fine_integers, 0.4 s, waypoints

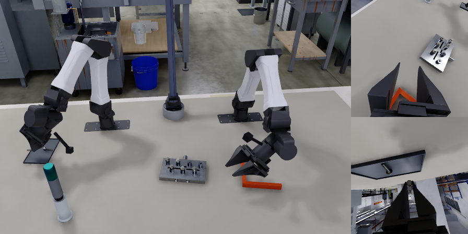R 242 -553 47, -9 -76 -65, 99 -12 0, 14. L 467 160 90, 21 -74 -64, -96 -27 -1, 45. Camera 1211 -80 847, -81 6 -58, 8 100 -1
24180,-55303,4703,18234,16186,-8466,1358,46656,16014,9046,19563,-14976,9234,4549

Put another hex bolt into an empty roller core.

30055,-51920,5307,14033,20783,-8787,1026,46657,16028,9038,19571,-14996,9222,4549
